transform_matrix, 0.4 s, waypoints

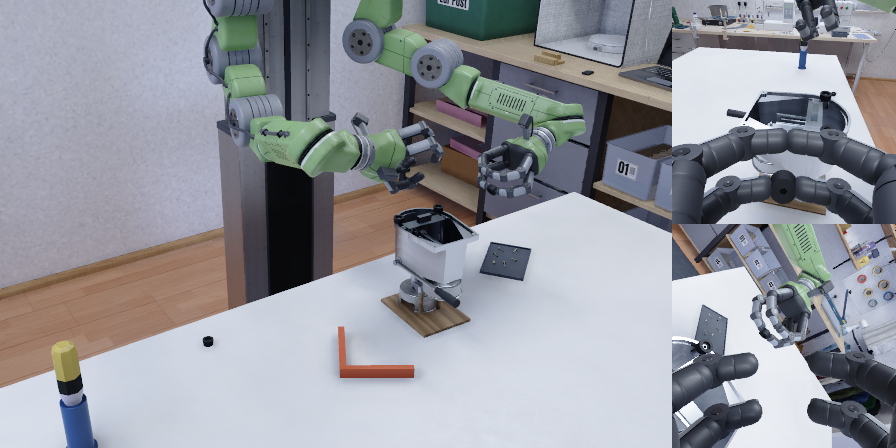R 463 -31 1095, 1 96 -29, 51 25 82, 32, tips 18 -24 131, 18 24 131, -18 24 130, -18 -24 131. L 467 137 1010, 10 -95 -31, -99 -11 0, 0, tips 18 7 130, 18 -4 130, -18 -15 130, -18 15 130. Base. Camera 1395 -890 1597, -73 52 -45, 57 82 1
right matrix: -0.859 0.512 0.007 0.463 0.157 0.249 0.956 -0.031 0.487 0.822 -0.294 1.095; gripper: 0.032; thumb: 0.018 -0.024 0.131; index: 0.018 0.024 0.131; middle: -0.018 0.024 0.130; ring: -0.018 -0.024 0.131
left matrix: 0.035 -0.994 0.104 0.467 -0.307 -0.110 -0.945 0.137 0.951 0.001 -0.309 1.010; gripper: 0.000; thumb: 0.018 0.007 0.130; index: 0.018 -0.004 0.130; middle: -0.018 -0.015 0.130; ring: -0.018 0.015 0.130
base: 0.000 0.000 0.000

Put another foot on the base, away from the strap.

right matrix: -0.979 0.160 -0.124 0.450 -0.110 0.094 0.990 -0.033 0.170 0.983 -0.074 1.109
left matrix: 0.003 -0.999 0.048 0.466 -0.033 -0.048 -0.998 0.061 0.999 0.001 -0.033 1.073; gripper: 0.001; thumb: 0.018 0.002 0.126; index: 0.018 0.006 0.124; middle: -0.018 -0.007 0.126; ring: -0.018 0.006 0.125
